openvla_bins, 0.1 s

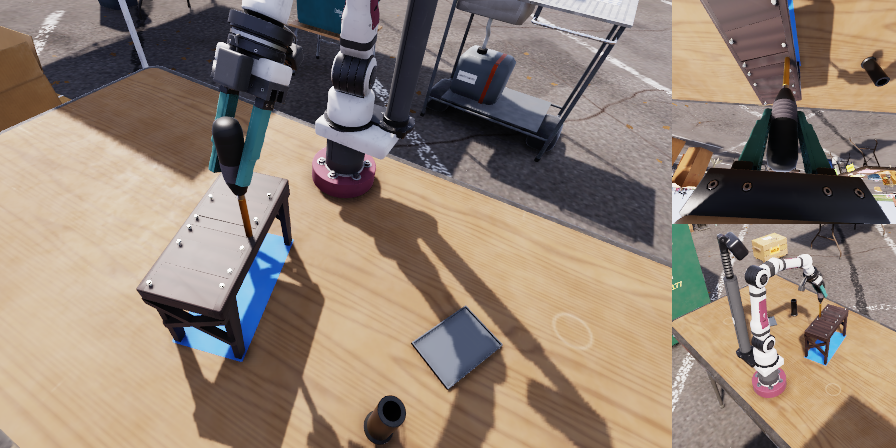R -134 -69 430, -32 87 37, 85 44 -30, 35. Camera 619, 7 -65 -76

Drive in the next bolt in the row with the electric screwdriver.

128 127 127 128 128 128 1
